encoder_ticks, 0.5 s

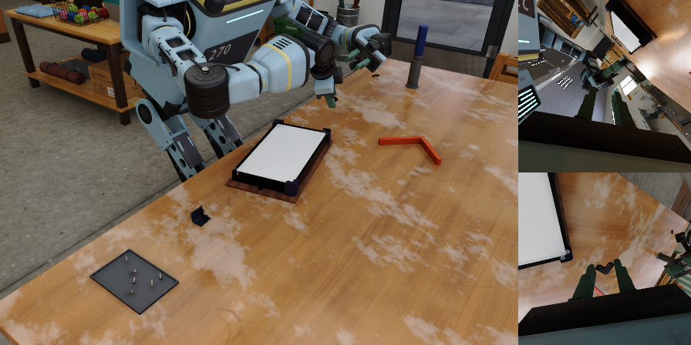R joints 107 29 -78 108 -91 65 -130, 470 15 127, -1 55 -83, -42 75 51, 34. L joints 54 55 -29 108 144 -59 -49, 452 169 184, 0 -100 0, 87 0 -50, 29. Torso joints 355. Base. Camera 1006 -1058 645, -50 67 -55, 80 59 0
3270,2381,1155,3272,1013,2793,571,34,2668,2675,1717,3282,3687,1381,1486,29,355,0,0,2048

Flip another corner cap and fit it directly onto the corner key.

3336,2328,1097,3232,1001,2922,446,31,2668,2675,1717,3282,3687,1381,1486,29,355,0,0,2048
